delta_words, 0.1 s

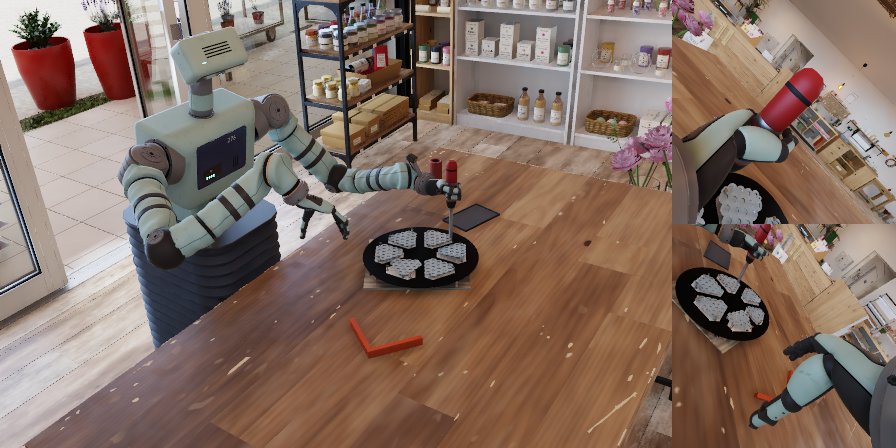R -83 790 1396, 1 100 0, 100 -1 -3, 81, tips 13 -11 103, 18 87 105, 3 89 105. L 252 826 1607, 6 0 -100, -99 -9 -6, 0, tips 29 -53 86, 17 -30 58, 5 -30 57. Base. Camera 1007, -3 48 88, 100 7 0

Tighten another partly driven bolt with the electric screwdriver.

R right 1t500500500i500501499m500500500 L right 1 up 3 tipaway 0t500499499i502492489m500492491 B500500500
